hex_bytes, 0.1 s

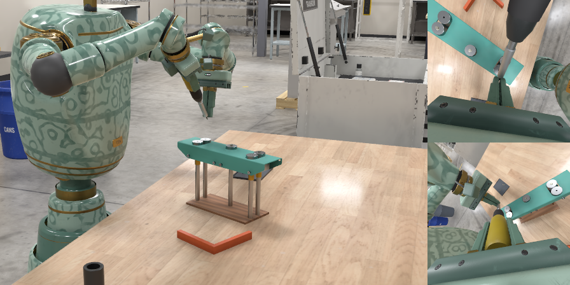R -57 272 1602, 23 70 67, 58 45 -68, 34. L -13 382 1726, -7 98 -21, -94 1 34, 2. Base. Camera 635, 0 26 97, 100 -1 0

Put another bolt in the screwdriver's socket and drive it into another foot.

800800800800800800C807FF803804800800800DAC800800800
